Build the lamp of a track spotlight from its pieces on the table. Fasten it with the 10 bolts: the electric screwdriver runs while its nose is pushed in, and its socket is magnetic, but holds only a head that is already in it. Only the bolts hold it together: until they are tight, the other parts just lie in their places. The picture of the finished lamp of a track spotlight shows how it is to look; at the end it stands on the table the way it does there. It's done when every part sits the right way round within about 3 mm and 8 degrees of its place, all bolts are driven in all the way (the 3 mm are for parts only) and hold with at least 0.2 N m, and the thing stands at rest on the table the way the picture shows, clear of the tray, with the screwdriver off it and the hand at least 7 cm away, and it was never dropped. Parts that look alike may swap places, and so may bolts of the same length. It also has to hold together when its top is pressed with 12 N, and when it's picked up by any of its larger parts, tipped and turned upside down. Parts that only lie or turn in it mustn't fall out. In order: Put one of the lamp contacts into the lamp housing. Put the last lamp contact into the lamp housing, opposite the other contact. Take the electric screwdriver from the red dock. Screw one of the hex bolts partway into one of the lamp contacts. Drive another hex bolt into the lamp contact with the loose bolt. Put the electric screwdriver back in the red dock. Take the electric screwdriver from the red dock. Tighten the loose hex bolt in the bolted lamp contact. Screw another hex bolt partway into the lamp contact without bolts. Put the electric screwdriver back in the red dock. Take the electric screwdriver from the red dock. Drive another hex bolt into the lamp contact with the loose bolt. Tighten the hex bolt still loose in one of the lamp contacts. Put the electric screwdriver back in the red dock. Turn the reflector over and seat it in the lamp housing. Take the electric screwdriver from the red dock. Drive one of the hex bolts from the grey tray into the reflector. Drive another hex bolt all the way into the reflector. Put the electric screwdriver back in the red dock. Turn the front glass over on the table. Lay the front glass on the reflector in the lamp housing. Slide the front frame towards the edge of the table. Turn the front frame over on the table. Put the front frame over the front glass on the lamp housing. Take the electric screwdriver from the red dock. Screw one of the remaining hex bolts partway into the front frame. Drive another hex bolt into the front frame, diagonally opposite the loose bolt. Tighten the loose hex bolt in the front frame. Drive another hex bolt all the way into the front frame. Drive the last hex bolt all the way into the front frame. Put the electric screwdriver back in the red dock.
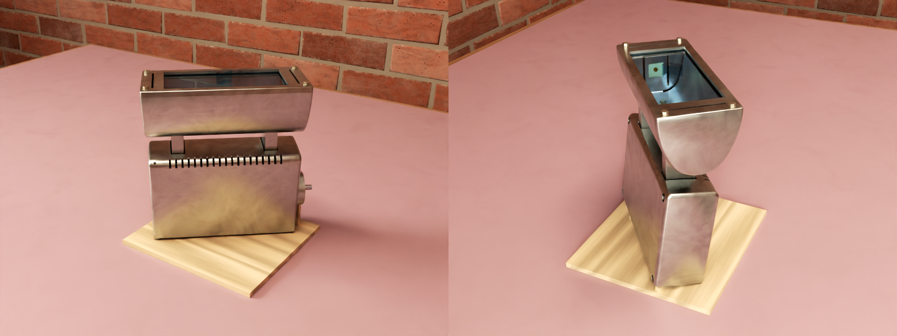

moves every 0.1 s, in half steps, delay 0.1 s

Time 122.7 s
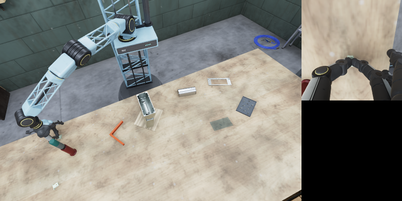C555 R306730350500600500475500597000t500490675i530595676m500507678r470595676e384619425

R504464502500498500500
R507452499500496497500
R517440498500492494500
R526436498500488492500
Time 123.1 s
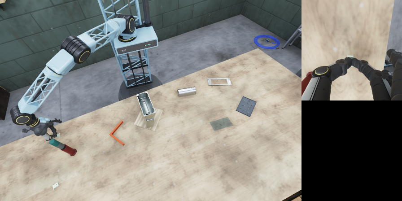C555 R308721350502600500472501596000t500490675i530595676m500507678r470595676e386612426

R541432494499480487500
R553434495499474482500
R565438494498468477500
R575446493497462473500
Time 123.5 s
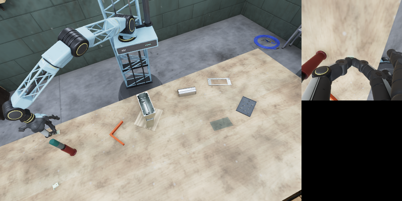C555 R320706349514599500455506589000t500490675i530595676m500507678r470595676e387603429

R584452493497458470500
R587456493493456469500
R589460493490456469500
R589458496488456467500
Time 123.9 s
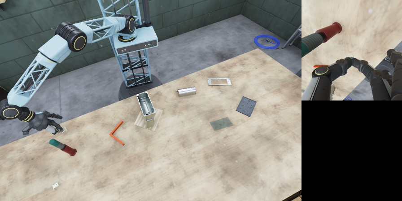C555 R339697348534594502432523570000t500490675i530595676m500507678r470595676e386597431

R591460498486456467500
R591464498483456467500e498492504
R591466498481458465500
R592472499480460467500
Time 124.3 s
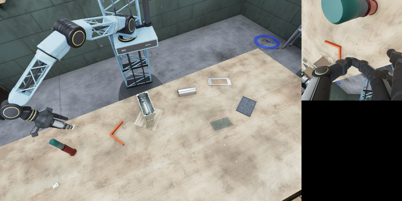C555 R359688347553584506422547541000t500490675i530595676m500507678r470595676e386594433

R588474500477460467500
R588472500474462467500
R588476500473464465500
R588478503471464466500
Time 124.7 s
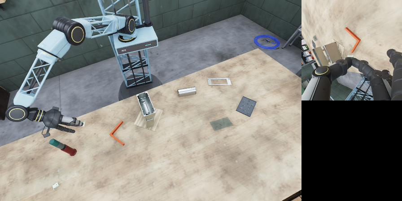C555 R379682347570571509428569508000t500490675i530595676m500507678r470595676e386592434

R588482503469466466500
R588484503467468468500
R586486504466468466500
R585486506466470466500
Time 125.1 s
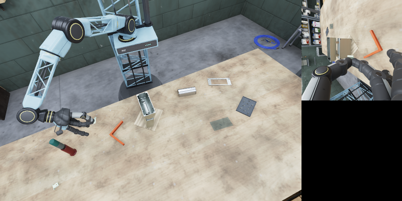C555 R398678348582556512449581473000t500490675i530595676m500507678r470595676e385591435

R582490506464472468500
R582490506462474468500
R583494507462476468500e500508494
R583496507462478468500
